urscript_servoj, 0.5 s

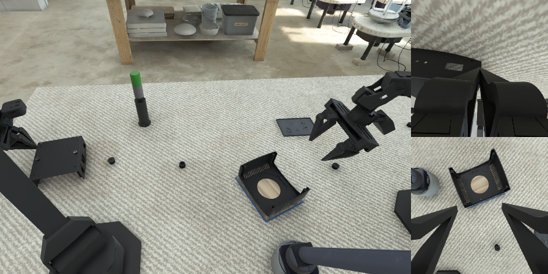R joints 62 -5 105 12 61 -33, 216 -103 192, -1 38 -93, 100 1 0, 66. L joints -45 31 84 26 81 -126, 425 712 48, 14 -47 -87, 96 30 0, 0. Camera -121 261 625, 67 -13 -73, -14 -99 5
servoj([1.0748, -0.0844, 1.8257, 0.2105, 1.0700, -0.5722]) # right
rq_move(0) # right
servoj([-0.7895, 0.5434, 1.4716, 0.4555, 1.4094, -2.1995]) # left
rq_move(255) # left

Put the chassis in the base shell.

servoj([-0.6620, 0.5601, 1.4452, 0.3926, 1.4891, -2.3514]) # left
